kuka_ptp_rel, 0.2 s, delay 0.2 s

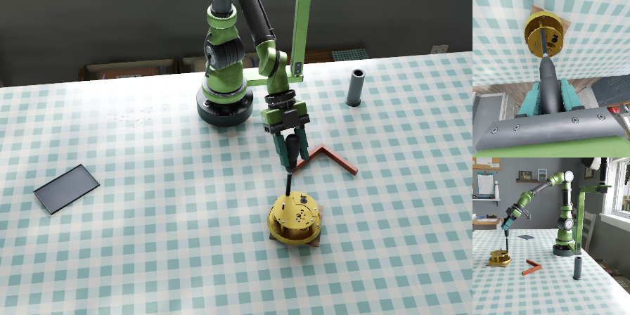R joints -25 -4 -8 124 -8 25 -2, 405 123 980, 59 18 -79, -26 97 2, 39. Camera 1229 -98 1974, -64 7 -76, 11 99 0

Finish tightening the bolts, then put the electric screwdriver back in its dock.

PTP_REL {A1 0.01, A2 0.30, A3 -0.04, A4 0.17, A5 0.24, A6 -0.54, A7 0.04}
GRIP(29.0)
